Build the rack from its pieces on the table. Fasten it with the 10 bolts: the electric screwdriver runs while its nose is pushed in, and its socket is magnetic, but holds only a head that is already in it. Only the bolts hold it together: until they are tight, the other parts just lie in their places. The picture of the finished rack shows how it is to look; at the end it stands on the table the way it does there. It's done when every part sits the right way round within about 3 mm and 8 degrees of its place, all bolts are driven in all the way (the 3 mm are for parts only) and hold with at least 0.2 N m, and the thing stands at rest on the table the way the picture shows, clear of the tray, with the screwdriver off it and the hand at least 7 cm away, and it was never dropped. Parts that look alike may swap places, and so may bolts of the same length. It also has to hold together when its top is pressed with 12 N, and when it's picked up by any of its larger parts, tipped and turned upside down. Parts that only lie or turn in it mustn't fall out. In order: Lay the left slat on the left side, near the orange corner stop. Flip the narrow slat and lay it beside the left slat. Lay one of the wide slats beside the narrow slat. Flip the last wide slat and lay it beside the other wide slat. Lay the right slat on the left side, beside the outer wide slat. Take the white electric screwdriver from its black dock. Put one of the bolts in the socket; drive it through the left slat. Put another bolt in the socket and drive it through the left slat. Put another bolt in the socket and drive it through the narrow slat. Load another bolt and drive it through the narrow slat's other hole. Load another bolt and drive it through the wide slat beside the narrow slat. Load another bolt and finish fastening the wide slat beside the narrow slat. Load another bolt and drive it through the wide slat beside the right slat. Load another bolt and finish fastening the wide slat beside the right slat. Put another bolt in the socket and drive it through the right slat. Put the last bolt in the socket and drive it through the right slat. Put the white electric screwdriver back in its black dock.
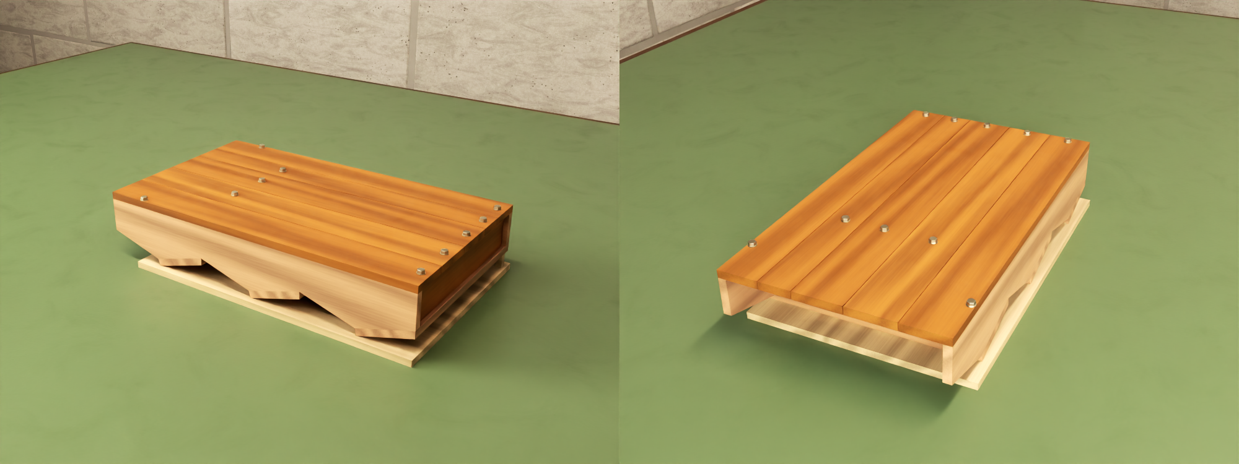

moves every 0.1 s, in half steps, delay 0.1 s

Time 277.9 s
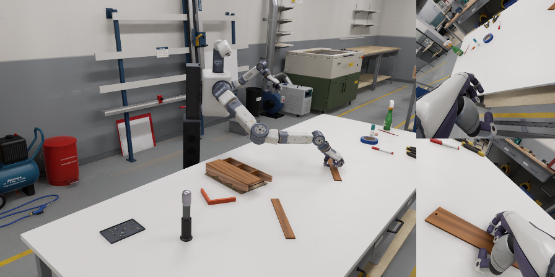C518 R690699714508598516597496478022t517522606i517571607m506545563r490543556l478542551e581650718 L639634914500600500406500534027t516482606i516424607m506457574r490459566l479461560e562635959

hold
hold
Re503520518
hold
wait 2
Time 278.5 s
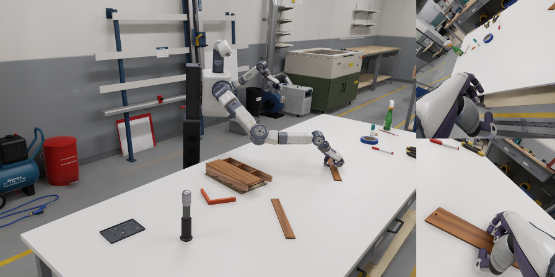C518 R690699714508598516597496478022t517522606i517571607m506545563r490543556l478542551e581653720 L639634914500600500406500534027t516482606i516424607m506457574r490459566l479461560e562635959

hold
Lt500502501i500498500
L503500497497498503500
R500506500i502484493 L507498496491496505500i499498500
R500500500 L511496495484492509500t500501500
R500492500 L515494494479488512500
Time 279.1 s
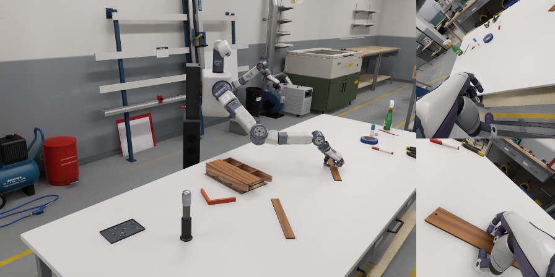C518 R690699714508598516597496478022t517522607i517571607m506545563r490543556l478542551e581653720 L640633914499600497406500533030t516484607i516422607m506457574r490459566l479461560e563636958

R500480500 L518492489472486517500
R500466500 L519490486468484518500
R500450500 L519490486464482519500
R500438500 L518492489464480519500
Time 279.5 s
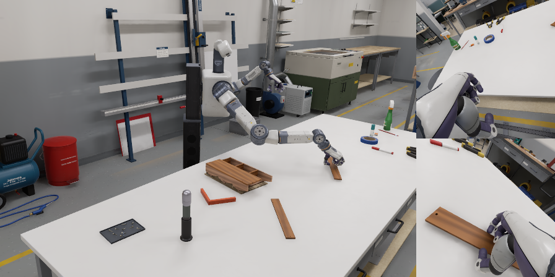C518 R690695714507598516598497478022t517522607i517571607m506545563r490543556l478542551e581652719 L643632911490597479403495525030t516484607i516421607m506457574r490459566l479461560e567637956

R501430502 L518492489462482519500
R501428502 L518492489463482517500
R499430502 L519492488463482515500
R497428503 L518494489463480515500
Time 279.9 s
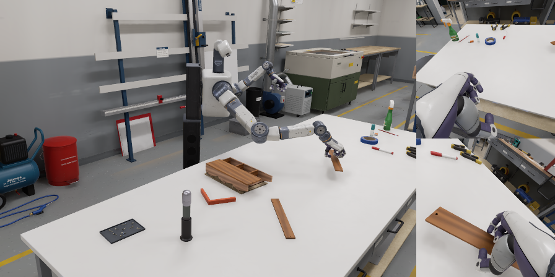C518 R690683715507598516597496478022t517522607i517571607m506545563r490543556l478542551e581648717 L646630908482587454402488515030t516484607i516421607m506457574r490459566l479461560e571640953

R495432512504500501500 L517496487461482516500
R494434523511500501500 L515496487463482515500
R490442543519500501500 L516496489463482515500
R486448560525502501500 L515494487462482513500
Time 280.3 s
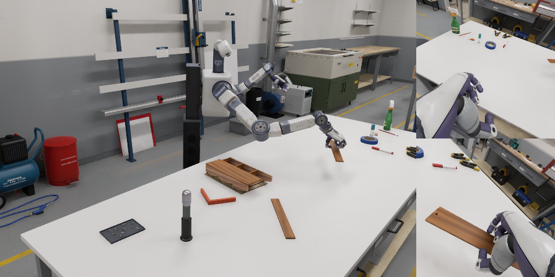C518 R689669717507598519597497478022t517522607i517571607m506545563r490543556l478542551e582645715 L649628905482570431402480506030t516484607i516421607m506457574r490459566l479461560e572644950

R483454578532502501500 L515494487460482514500
R481458587534502503500 L514494485462482511500
R481460591538502503500 L514496485462480511500
R479458594538502503500 L516498483460482512500
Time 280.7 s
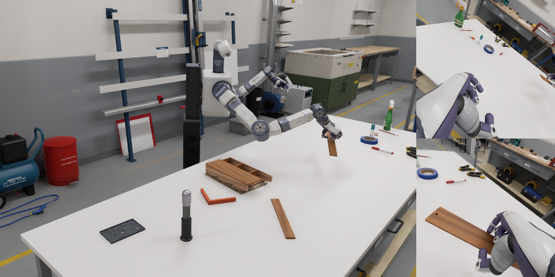C518 R686660731507592537597502476021t517522607i517571607m506545563r490543556l478542551e582646716 L652626902486548413404473500030t516484607i516421607m506457574r490459566l479461560e571649947

R480458589538504503500 L514498485460482512500
R478460590538502503500 L514498485461482509500
R478460590538502503500 L513496482461482509500
R477460592537502504500e500522521 L513496480460482507500
